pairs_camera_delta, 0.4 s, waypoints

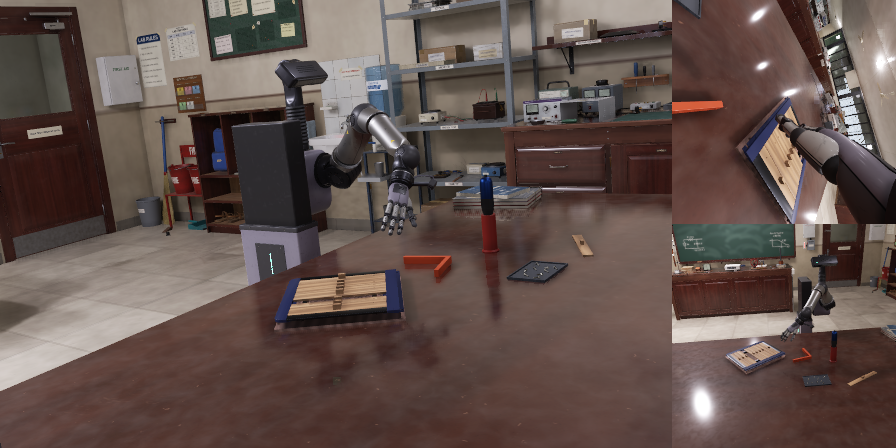R 152 10 1851, -22 95 20, -11 18 -98, 16, tips 58 74 73, 25 99 98, 4 105 104, -16 99 99. Base. Camera 526, -11 -97 -20

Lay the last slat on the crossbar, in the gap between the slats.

position x=+3 y=+2 z=-2 rotation rx=+0.2 ry=+0.0 rz=+0.2 grip=+1 thumb thumb_x=+0 thumb_y=+0 thumb_z=+0 index index_x=+0 index_y=+0 index_z=+0 middle middle_x=+0 middle_y=+0 middle_z=+0 ring ring_x=+0 ring_y=+0 ring_z=+0 | base forward=+0 left=-22 turn_left=-0.1
